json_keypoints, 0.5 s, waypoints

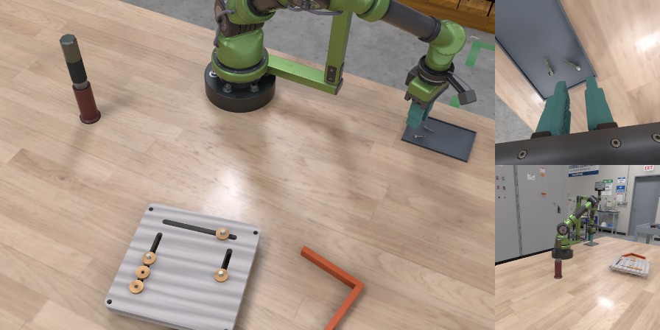R -34 416 58, 0 -2 -100, 95 -30 0, 22. Camera 917 466 957, -57 -28 -77, -44 90 1
{"arm": {"points": [-33.0, 417.9, 178.2, -53.7, 422.0, 58.2, -13.4, 409.5, 58.2]}}

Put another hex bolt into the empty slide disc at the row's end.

{"arm": {"points": [-65.9, 436.6, 155.4, -86.4, 439.2, 35.3, -44.4, 434.6, 35.5]}}
